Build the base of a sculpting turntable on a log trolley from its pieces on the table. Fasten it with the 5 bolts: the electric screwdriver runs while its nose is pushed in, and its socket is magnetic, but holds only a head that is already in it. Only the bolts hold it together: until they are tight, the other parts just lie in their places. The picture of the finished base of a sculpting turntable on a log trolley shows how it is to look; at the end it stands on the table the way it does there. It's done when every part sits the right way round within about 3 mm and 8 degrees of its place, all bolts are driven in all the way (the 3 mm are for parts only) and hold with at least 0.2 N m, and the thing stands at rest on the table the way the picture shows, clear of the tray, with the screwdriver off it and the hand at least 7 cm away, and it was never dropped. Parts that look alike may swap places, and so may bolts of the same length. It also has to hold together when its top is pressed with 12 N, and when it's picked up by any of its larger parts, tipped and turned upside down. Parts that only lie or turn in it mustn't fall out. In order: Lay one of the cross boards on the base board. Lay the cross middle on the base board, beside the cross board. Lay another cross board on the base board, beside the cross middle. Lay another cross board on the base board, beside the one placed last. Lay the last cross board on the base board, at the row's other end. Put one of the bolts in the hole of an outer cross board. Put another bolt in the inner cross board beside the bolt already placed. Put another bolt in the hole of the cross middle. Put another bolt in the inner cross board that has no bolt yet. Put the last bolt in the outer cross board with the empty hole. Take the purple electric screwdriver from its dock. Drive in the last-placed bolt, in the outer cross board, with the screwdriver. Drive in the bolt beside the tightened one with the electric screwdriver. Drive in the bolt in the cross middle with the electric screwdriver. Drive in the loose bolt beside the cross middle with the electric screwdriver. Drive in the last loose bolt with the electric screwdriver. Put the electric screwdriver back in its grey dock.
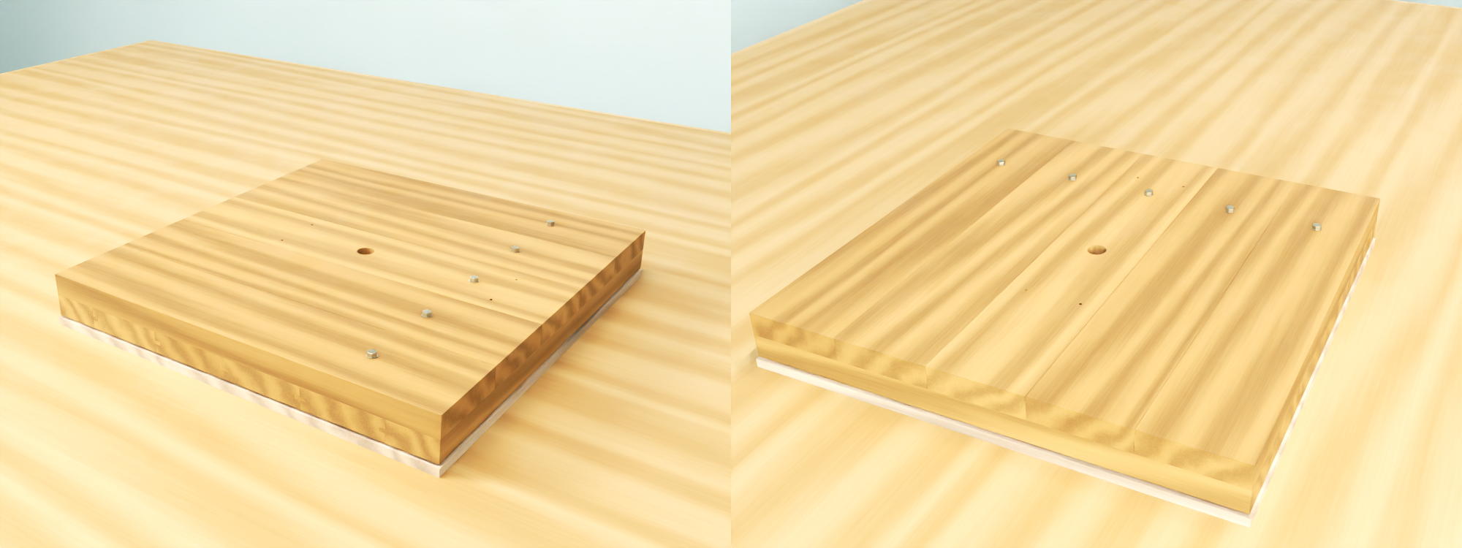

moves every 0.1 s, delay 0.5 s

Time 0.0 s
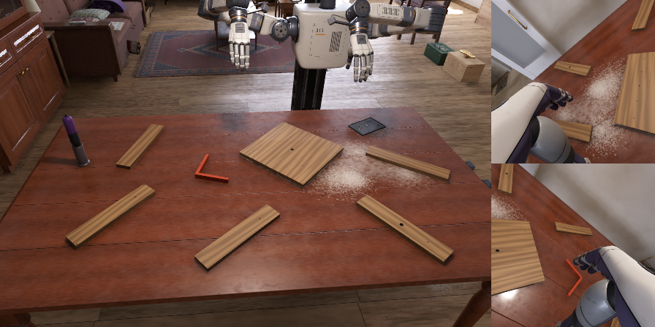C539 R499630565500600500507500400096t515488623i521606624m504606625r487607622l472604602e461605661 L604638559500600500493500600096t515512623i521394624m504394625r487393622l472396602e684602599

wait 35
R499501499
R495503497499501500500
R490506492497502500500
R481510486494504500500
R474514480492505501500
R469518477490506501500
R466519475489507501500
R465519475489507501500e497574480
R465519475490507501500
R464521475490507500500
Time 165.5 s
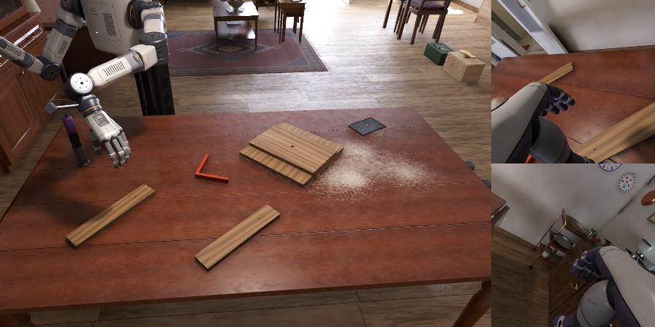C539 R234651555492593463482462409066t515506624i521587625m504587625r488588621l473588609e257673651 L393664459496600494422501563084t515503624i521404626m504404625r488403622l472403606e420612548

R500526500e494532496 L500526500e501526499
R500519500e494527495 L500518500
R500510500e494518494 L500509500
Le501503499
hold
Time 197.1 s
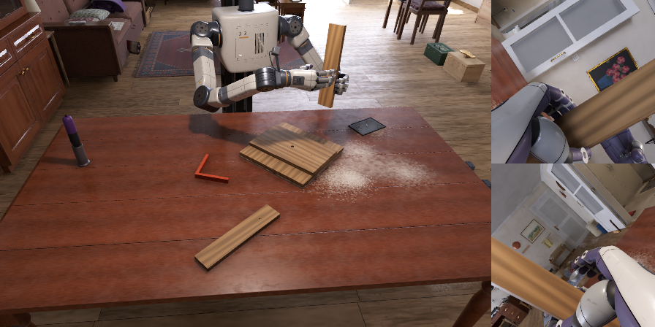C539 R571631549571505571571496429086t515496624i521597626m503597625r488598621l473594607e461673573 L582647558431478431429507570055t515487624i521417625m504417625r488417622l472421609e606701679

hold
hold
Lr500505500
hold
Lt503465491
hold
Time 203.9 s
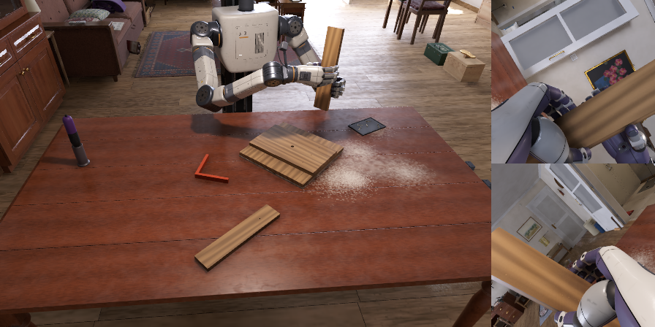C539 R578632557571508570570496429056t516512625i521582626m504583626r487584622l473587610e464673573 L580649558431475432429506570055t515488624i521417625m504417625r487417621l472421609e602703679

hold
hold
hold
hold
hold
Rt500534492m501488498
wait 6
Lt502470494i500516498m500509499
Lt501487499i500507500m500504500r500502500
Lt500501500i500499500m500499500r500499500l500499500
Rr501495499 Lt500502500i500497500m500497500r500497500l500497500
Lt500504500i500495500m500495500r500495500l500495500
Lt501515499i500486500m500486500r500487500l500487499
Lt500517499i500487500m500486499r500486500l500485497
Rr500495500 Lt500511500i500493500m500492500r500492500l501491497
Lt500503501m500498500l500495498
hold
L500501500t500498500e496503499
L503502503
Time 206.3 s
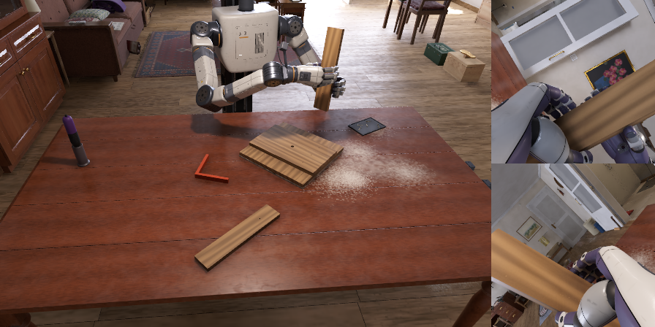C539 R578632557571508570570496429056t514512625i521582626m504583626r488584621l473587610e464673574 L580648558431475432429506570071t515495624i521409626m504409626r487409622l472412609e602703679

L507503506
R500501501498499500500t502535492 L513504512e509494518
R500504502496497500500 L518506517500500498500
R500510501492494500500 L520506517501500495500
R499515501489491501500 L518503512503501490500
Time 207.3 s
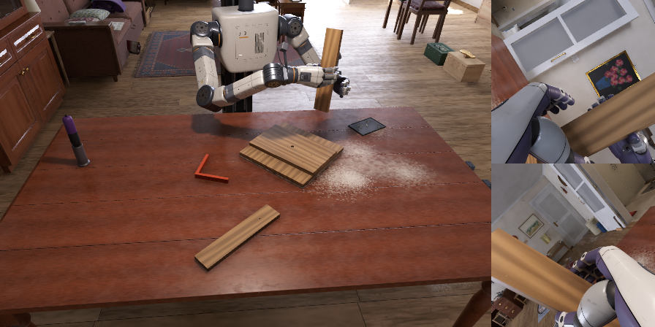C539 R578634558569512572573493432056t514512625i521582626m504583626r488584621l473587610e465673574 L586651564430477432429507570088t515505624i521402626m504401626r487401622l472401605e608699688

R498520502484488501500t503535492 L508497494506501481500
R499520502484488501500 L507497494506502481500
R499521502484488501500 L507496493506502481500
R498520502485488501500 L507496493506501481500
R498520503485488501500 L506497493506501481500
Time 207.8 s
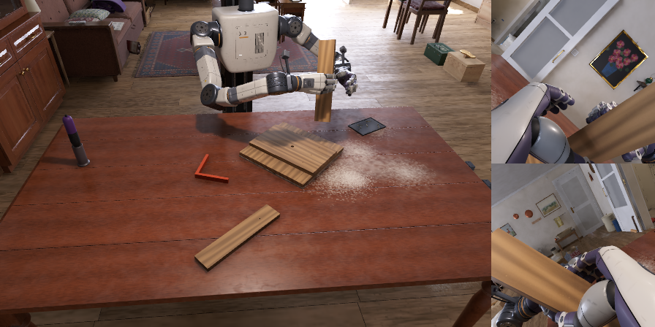C539 R577644558554532578584479450056t514512625i521582626m504583626r488584622l473587610e469672574 L592652564426504433435520573088t515505624i521402626m504401626r487401622l472401605e627680691

R497519502485488500500 L505497493506501481500
R497519503484488500500 L505497493506501481500
R498520503484488501500t501535492 L505497492506501481500
R498520503484488501500 L505497492506502481500
R498520502484488501500 L504496491506502481500
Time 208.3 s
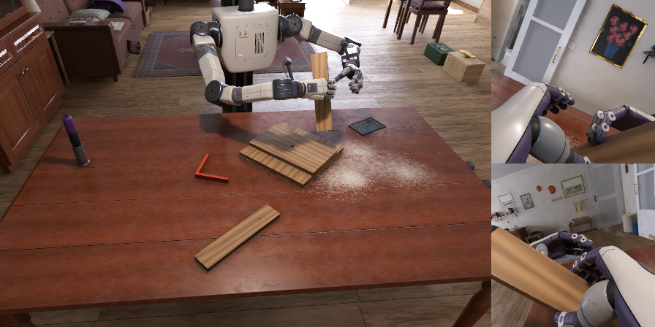C539 R576655559537553576592471476056t515512625i520582626m504583626r488584622l473587610e474667573 L596651560430533437445533577088t515505624i521402626m504401626r487401622l472401605e638659688

R498520503484488500500 L504496491506501481500
R498519503484488500500 L504497491506501480500
R498521503484488501500 L504497492506501480500
R499521504484489501500 L504497492507501480500
R499521505485489500500e501494498 L504497491506501481500
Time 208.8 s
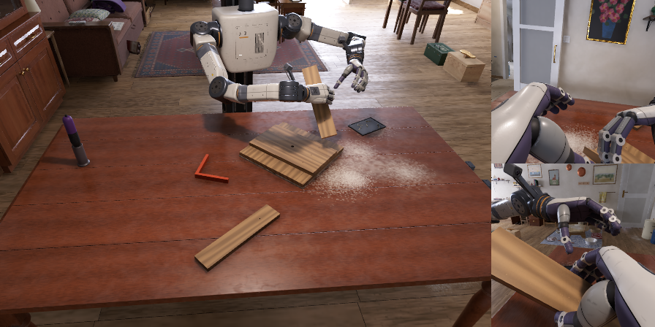C539 R574666560522573565595469503056t515512625i520582626m504583626r488583622l473587610e479663572 L599651557444560442459540582088t515505624i521402626m504401626r487401622l472401605e640651682

R499520505485488500500e499491496 L503497491506501481500
R499520503485488500500 L504498492506501481500e499489479
R499522503484488501500 L504498492506501481500
R499523503484488501500 L504498492506502481500
R498522503484488501500 L502499494505501485500
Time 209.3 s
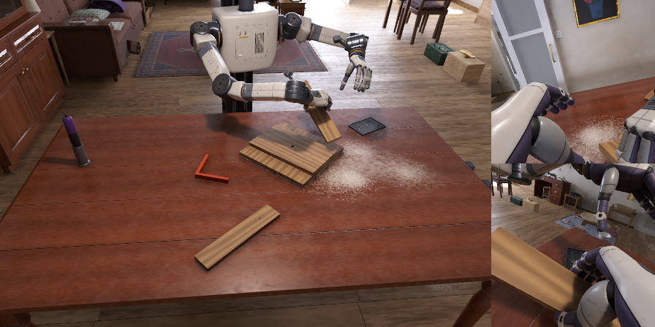C539 R572677561509588547592475530056t515512625i520582626m504583626r488583622l473587610e482660573 L602650553466580451475543587088t515505624i521402626m504401626r487401622l472401605e640649672

R498522503485488500500 L501500496503501489500
R499522503487490500500e498502501 L501500498502500494500
R500521502490493500500
R499517501494496500500
R499511500497498500500
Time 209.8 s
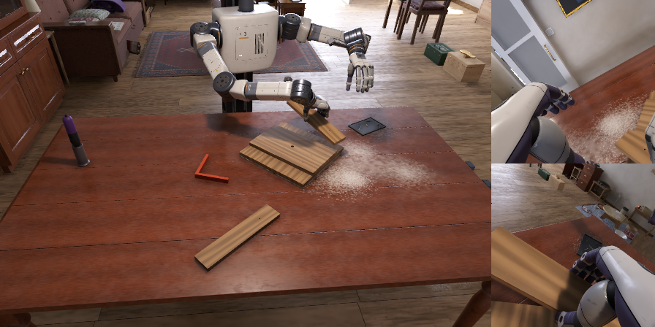C539 R572688562501597523584487553056t515512625i521582626m504583626r488583622l473587610e483659572 L605650549493591460490539591088t515505624i521402626m504401626r487401622l472401605e639645661

R500505500
R500502500
hold
hold
hold
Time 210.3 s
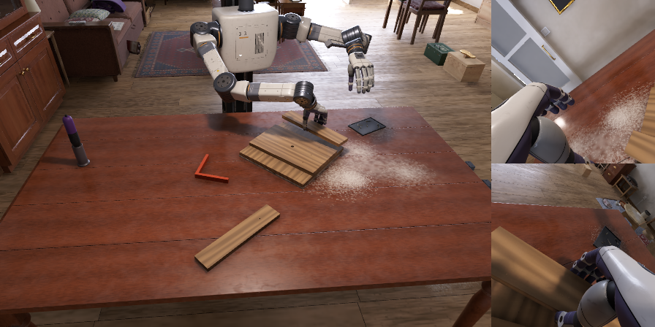C539 R571699562498600504575499566056t515512625i521582626m504583626r488583622l473587610e482661573 L606650548503593463494537593088t515505624i521402626m504401626r487401622l472401605e638644658

hold
hold
hold
hold
R500499500t500535492
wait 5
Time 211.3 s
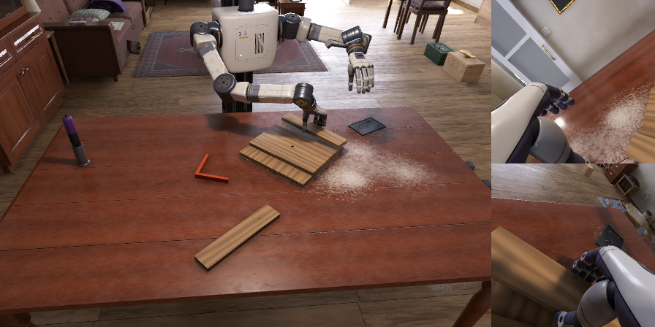C539 R571701562498600503575500566056t515512625i521582626m504583626r488583622l473587610e482661573 L606650548502593463494537593088t515505624i521402626m504401626r487401622l472401605e638644658

hold
hold
hold
hold
Rt501535492
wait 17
R499502501501500501500m500488497
R498504503501499501500
R498507503501499501500
R498508502
R498509500
R498508499
R498506499
R498504499
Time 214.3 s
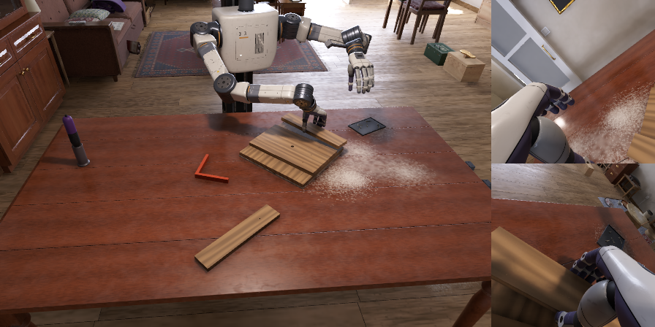C539 R570701562497600504575500567056t515512625i520582626m504583626r488584622l473587610e482662573 L606650548502593463494537593088t515505624i521402626m504401626r487401622l472401605e638644658

R499503499
R500502499
R500501499t502535492
R500501499
hold
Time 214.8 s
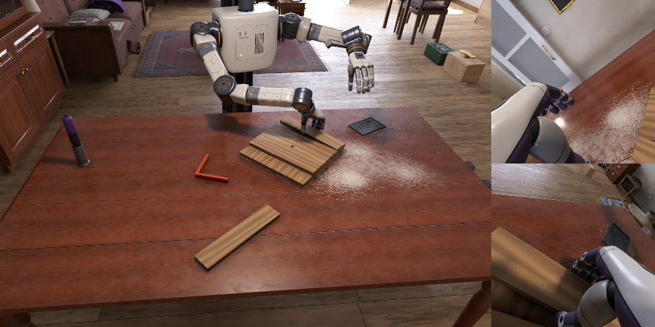C539 R570705563497600504574500567056t515512625i520582626m504583625r488584622l473587610e482664574 L606650548502593463494537593088t515505624i521402626m504401626r487401622l472401605e638644658

R501501499e500494498
R502501498
Re501492497
R502500499
R501500499
hold
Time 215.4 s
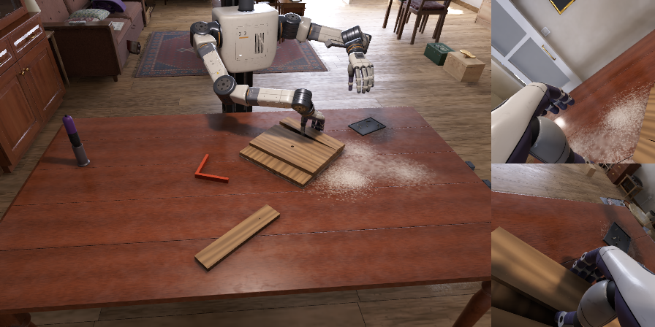C539 R569706562497600504574500567056t515512625i521582626m504583625r488584622l473587610e482664574 L606650548502593463494537593088t515505624i521402626m504401626r487401622l472401605e638644658

hold
R499500500
Rt501535492
R498500500
R499500500
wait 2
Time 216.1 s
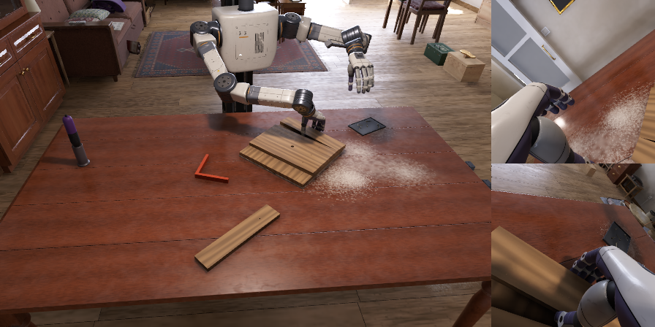C539 R570707562496600504574500567056t515512625i521582626m504583625r488584622l473587610e482661573 L606650548502593463494537593088t515505624i521402626m504401626r487401622l472401605e638643658

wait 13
Rt502535492
hold
hold
hold
hold
hold
Rm501488498
hold
hold
hold
Rt503535492
hold
hold
hold
hold
hold
hold
hold
hold
R500499501t502528495i500484498m500490499r500496500
Rt501511499i500494500m500496500r500499500
Rt500499500i500501500m500501500r500501500
Rt500497500i500503500m500503500r500503500l500503499
R500499500t500496500i500505500m500505500r500505500l500505498
Rt500495500i500505500m500505500
Rt500497500i500502500m500501500r500501500l499502499
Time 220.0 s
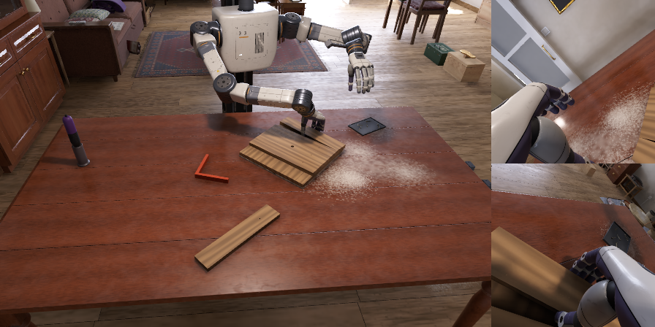C539 R570706562496600504574500567057t515511625i521582626m504583626r487584622l473587610e482661573 L606650548502593463494537593088t515505624i521402626m504401626r487401622l472401605e638643658

R501500500500500501500l499500500
R501500500499500501500t500499500i500499500l499501500
R501497501496500504500e504490497
R502495502492500508500t500500499m500500499e507480495
R503493503489500512500e512472495
R504493503487500513500t500501500e516470498
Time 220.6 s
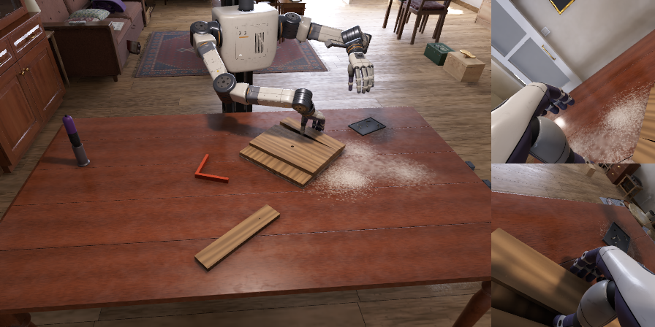C539 R570706562497600504574500567067t515506625i521588626m504589626r487589622l473589609e482661573 L606650548502593463494537593088t515505624i521402626m504401626r487401622l472401605e638643658

R501494501489498511500
R498496499492496507500e509481500
R494499497496495504500
R493500496499494501500e498490497
R493500496500495500500
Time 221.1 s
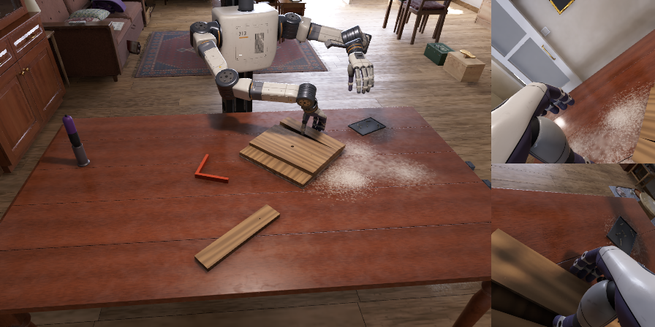C539 R570705562487599495573513567066t515506624i521587626m504587625r487588622l473590609e484655572 L606650548503593463494537593088t515505624i521402626m504401626r487401622l472401605e638644658

R494500496500496500500
R495500496500496500500
R496500496500496500500
R496500497500496500500
R497500498500497500500
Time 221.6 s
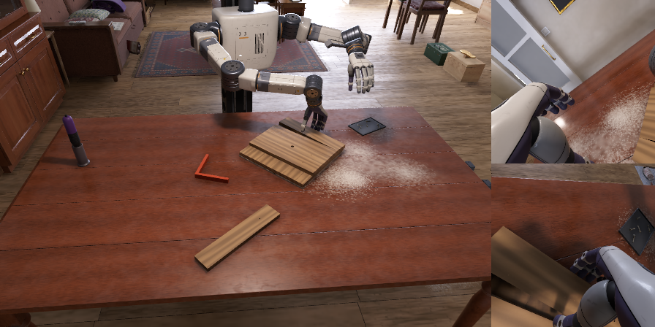C539 R569703562476596482567529568066t515507624i521588626m504588625r487588622l473590609e488646571 L606650548502593463494537593088t515505624i521402626m504401626r487401622l472401605e638644658

hold
R499501499
hold
hold
Rm500499501
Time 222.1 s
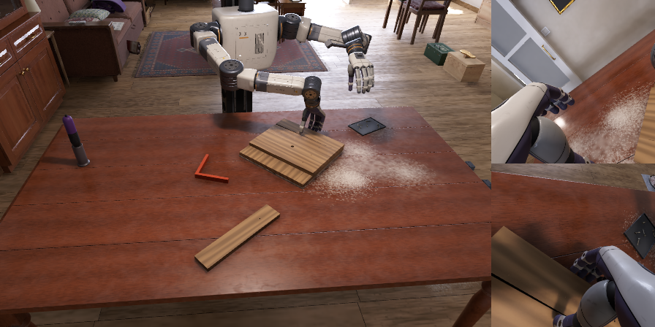C539 R566703560478596481562529573066t515507624i521588626m504588625r487588622l473590609e487646571 L606650548502593463494537593088t515505624i521402626m504401626r487401622l472401605e638644658

hold
Ri501498500
Ri501498499m500498500
hold
hold
hold
hold
Ri499498501m500497500
Rm500497499
hold
hold
hold
hold
hold
Ri500497500
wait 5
Rm500498500
hold
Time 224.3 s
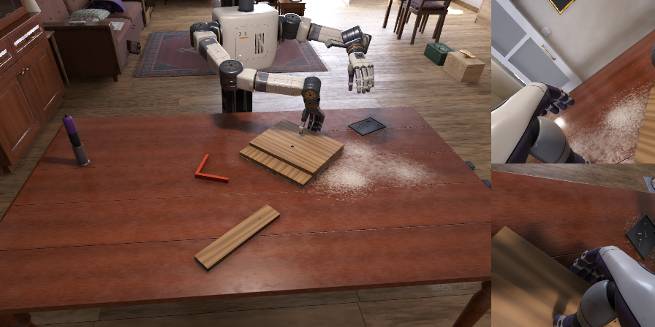C539 R566703560478596480561529574066t515507625i522587625m504587626r487588622l473590609e487646570 L606650548502593463494537593088t515505624i521402626m504401626r487401622l472401605e638644658

hold
hold
hold
hold
Ri501498500
Rm500497501
hold
Ri500498500
R499500498
Rm500498499
R498500497
hold
hold
Ri499496501m500496500
hold
Ri499496500
hold
hold
Ri500496500m500495499
hold
Ri500495500
hold
hold
hold
Rm500495500
hold
hold
hold
hold
Ri499495500
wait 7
Ri500495501
hold
Rm500495499
Ri500495500
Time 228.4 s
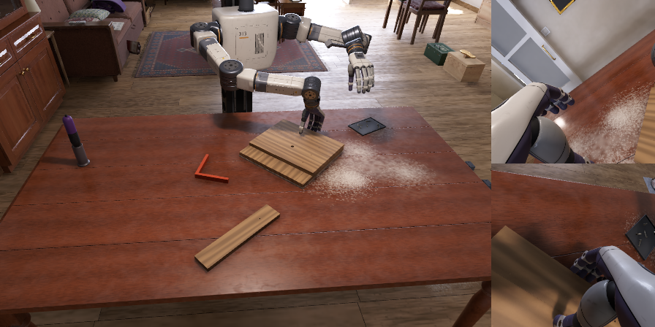C539 R566703559478596481561529574066t515507625i521587626m504587625r487588622l473590609e487646570 L606650548502593463494537593088t515505624i521402626m504401626r487401622l472401605e638644658

hold
hold
Rm500495500
Ri500495499
hold
hold
hold
hold
R498500496
R497500496
Ri500495501
R497501496
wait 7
Ri499494500
hold
hold
Ri500493500
hold
hold
hold
hold
Rm500494499
hold
hold
hold
hold
hold
hold
Rm501494500
hold
hold
hold
hold
hold
Rm500493500
Ri499493499
Rm499493499
hold
Ri500493500
hold
Rm500495500
Ri500494501
hold
Ri500494501
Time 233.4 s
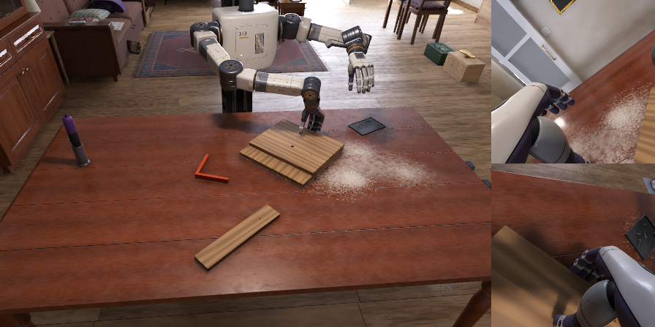C539 R566703559479596481561529574065t515507625i520586625m504586625r487588622l473590609e486646570 L606650548502593463494537593088t515505624i521402626m504401626r487401622l472401605e638644658

Ri500495500m501495499
hold
Rm500496499
hold
hold
hold
Rm500496500
Rr500499500
hold
hold
Ri501495501
hold
hold
Ri500495500
hold
hold
hold
Ri499495500
Rr500498499
hold
hold
Ri500495499r500499500
hold
Rr500499501
Ri500495500
hold
hold
Ri500495501
hold
hold
Rm501496500
hold
hold
Rm500496500
hold
hold
Rr500498500
Ri499494500
hold
Rm499496500
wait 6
Rm501497500
Ri500495500
Rr501498500
hold
hold
hold
hold
Rr500498500
hold
hold
hold
Rr499498500
Rm499496500
Ri500495500
Rm500497499
hold
hold
hold
Rr501499499
hold
hold
Rm500496500
Rr500498501
hold
hold
hold
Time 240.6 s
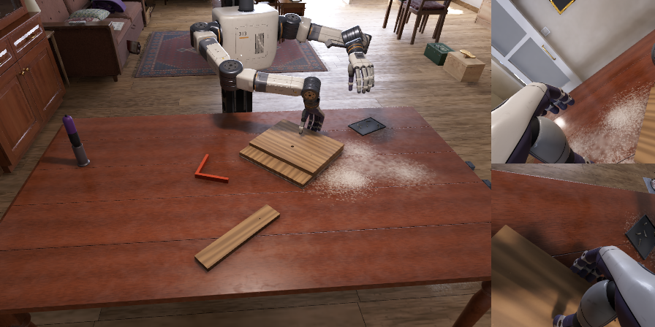C539 R565703559478596481561529574066t515507625i521587625m504587625r488588622l473590609e486646570 L606650548502593463494537593088t515505624i521402626m504401626r487401622l472401605e638644658

Rm500496501
hold
hold
Rr499499500
hold
Rm500497499
Rr500499500
hold
hold
hold
hold
hold
Rr501499500
hold
hold
hold
hold
Rm500496500
Ri500494500
Rr500498500
hold
hold
hold
Rr499499500
hold
hold
hold
Ri499495500
hold
Rr501499500
Ri500495500
hold
Rm500497500
hold
hold
hold
hold
hold
Rr500498500
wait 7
Ri500495501
hold
hold
hold
hold
Ri500495500
hold
Ri500494499
Rm500496499
Rr499499501
Ri500495500
hold
Rr500498500
hold
hold
Rm501497500r501498499
hold
hold
Ri499495501m500497501
hold
hold
Rr500499500
hold
hold
Ri500495500m499496499
hold
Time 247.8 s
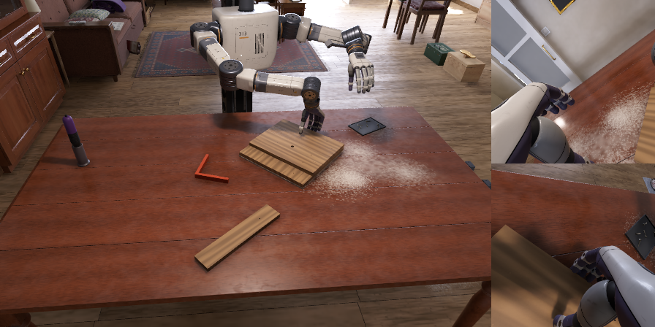C539 R565703559478596481561529574066t515507625i521587626m504588626r488588621l473590609e486646570 L606650548502593463494537593088t515505624i521402626m504401626r487401622l472401605e638644658

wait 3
Rr500499501
Ri500495499m500497500
hold
hold
Rm501496500
hold
Rr500498499
Ri500495501
hold
hold
R498500497
R499497498
R499493500
R499485501500503499500m499497499
R497478500500506498500
R492473497499510496500i500500499m499500500r500501500
R487472494499514494500i500504500m500502501
R481472489499516492500m501503501e459489485
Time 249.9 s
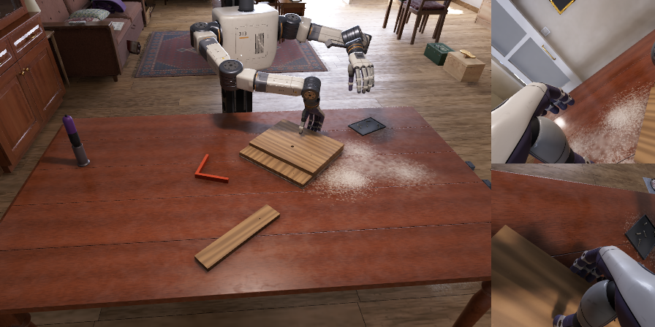C539 R566703559478596481561529574066t515507625i521587626m504587625r487588621l473590609e486646570 L606650548502593463494537593088t515505624i521402626m504401626r487401622l472401605e638644658

R477474486500517492500
R475476485500518492500i500501500m500501500
R475480485500518492500
R475480483499518492500
R474481482499518492500
